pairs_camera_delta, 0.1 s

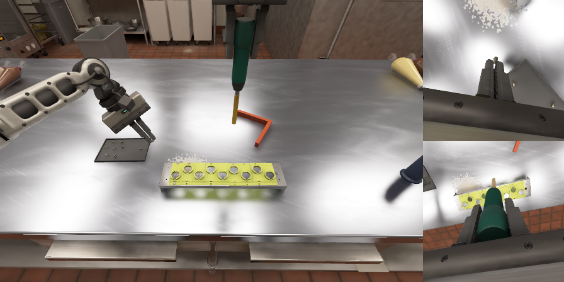R 56 -167 346, 0 70 71, 100 0 0, 34. L -180 -11 545, 44 68 59, -76 63 -17, 2. Base. Head 0 45. Camera 436, 0 -71 -71

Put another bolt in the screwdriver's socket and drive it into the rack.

R: position x=-1 y=-5 z=-5 rotation rx=+0.1 ry=-0.1 rz=+0.0 grip=-9 | L: position x=+39 y=-1 z=-12 rotation rx=-6.6 ry=+1.1 rz=-17.0 grip=+2
